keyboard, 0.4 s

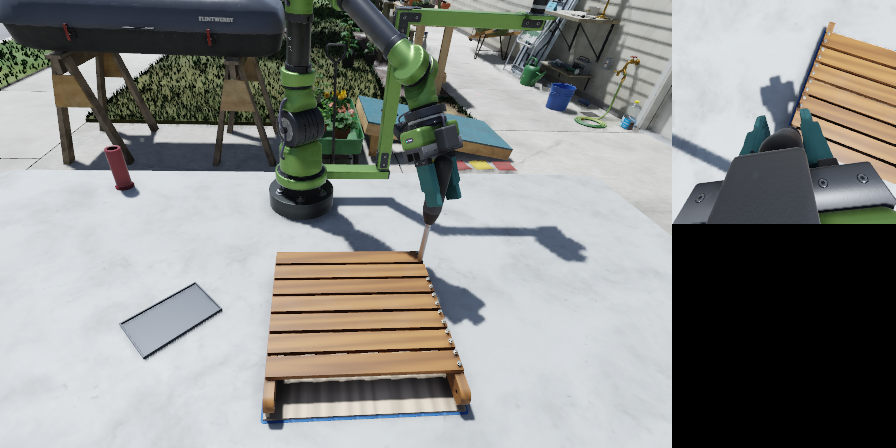R 204 335 544, 30 84 -44, -83 0 -56, 38. Camera 551, 3 60 80, 100 -5 0

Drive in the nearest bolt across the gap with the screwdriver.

> d1 r10 s1 x38
